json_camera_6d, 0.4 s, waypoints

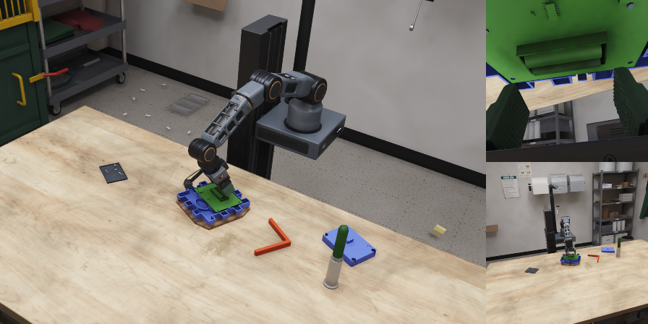R -73 79 1903, 32 61 72, -58 -48 66, 80. Base. Camera 1964, 8 -83 -55
{"arm": {"position": [-0.073, 0.079, 1.903], "rotation": [-0.751, 0.628, -0.204, -0.579, -0.478, 0.660], "gripper": 0.080}, "base": [0.000, 0.000, 0.000]}

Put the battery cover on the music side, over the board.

{"arm": {"position": [-0.029, 0.073, 1.871], "rotation": [-0.541, 0.724, -0.428, -0.801, -0.290, 0.523], "gripper": 0.040}, "base": [0.000, 0.000, 0.000]}
